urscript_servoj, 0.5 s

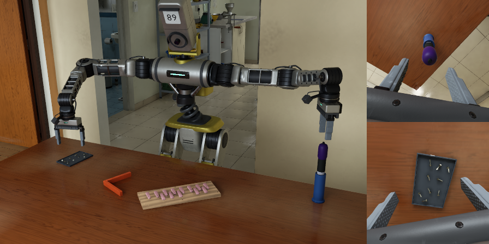R joints 95 73 -113 96 -90 72 8, 417 -414 99, 0 0 -100, 25 -97 0, 110. L joints 116 82 -98 45 -100 105 -103, 315 700 279, 0 -1 -100, -91 -42 0, 66. Torso joints 400. Base. Camera 1817 891 829, -84 -43 -33, -45 89 -2
servoj([1.6656, 1.2710, -1.9685, 1.6699, -1.5740, 1.2582, 0.1436]) # right
rq_move(0) # right
servoj([2.0172, 1.4271, -1.7126, 0.7869, -1.7372, 1.8273, -1.8053]) # left
rq_move(102) # left
set_torso([0.400])
set_base([0.000, 0.000, 0.0000])

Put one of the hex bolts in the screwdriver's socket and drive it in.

servoj([1.9068, 1.4901, -1.7419, 0.8695, -1.6518, 1.7139, -1.7684]) # left
set_base([0.000, 0.000, -0.0001])
